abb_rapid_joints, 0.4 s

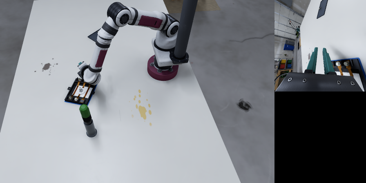R joints -28 54 100 -90 80 17, 428 -10 841, 26 -82 -51, -50 34 -80, 17. Camera 275 837 1661, -10 -61 -78, -99 15 1
MoveAbsJ [-27.7,53.9,99.6,-90.3,79.6,17.4], vmax, fine, tool0;
g_MoveTo 17.0;

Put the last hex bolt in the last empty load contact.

MoveAbsJ [-18.8,51.6,96.9,-81.1,77.9,34.0], vmax, fine, tool0;
